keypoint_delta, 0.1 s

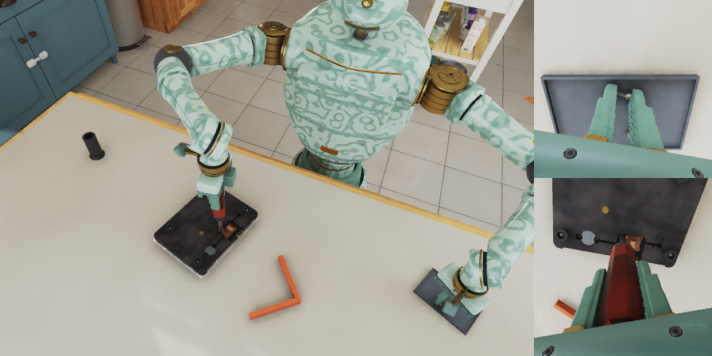R -88 730 521, 0 100 0, 22 0 98, 30. L 483 896 333, 0 100 1, -50 -1 86, 14. Base. Camera 1671, 3 78 63, 100 -4 0

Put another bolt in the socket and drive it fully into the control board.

R500503500502500510497500491 L499500500503499496499499504
